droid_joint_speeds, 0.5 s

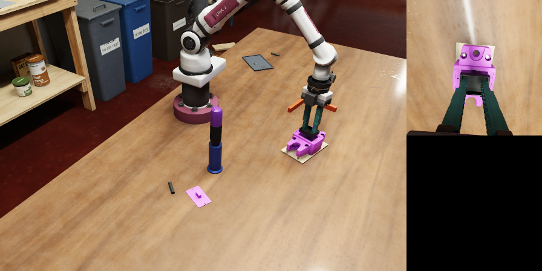R joints -4 38 99 -19 48 103, 426 10 838, 3 -8 -100, 96 -28 5, 24. Camera 630 -968 1528, -42 68 -61, 85 53 0

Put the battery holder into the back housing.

[-0.11, 0.01, 0.03, -0.30, -0.03, 0.36, 0.62]
